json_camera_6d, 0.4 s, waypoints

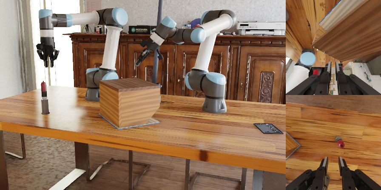R -542 -184 1676, 0 98 22, -97 -5 23, 27. L -21 -190 1666, -60 75 29, -22 20 -96, 10. Camera 491, 0 -98 -22
{"right": {"position": [-0.542, -0.184, 1.676], "rotation": [-0.235, 0.208, -0.949, -0.972, -0.054, 0.228], "gripper": 0.027}, "left": {"position": [-0.021, -0.190, 1.666], "rotation": [0.769, 0.637, -0.046, -0.220, 0.196, -0.956], "gripper": 0.010}}

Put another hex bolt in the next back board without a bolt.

{"right": {"position": [-0.542, -0.184, 1.676], "rotation": [-0.233, 0.209, -0.950, -0.972, -0.053, 0.227], "gripper": 0.027}, "left": {"position": [0.112, -0.142, 1.616], "rotation": [0.919, 0.380, -0.107, -0.193, 0.194, -0.962], "gripper": 0.010}}
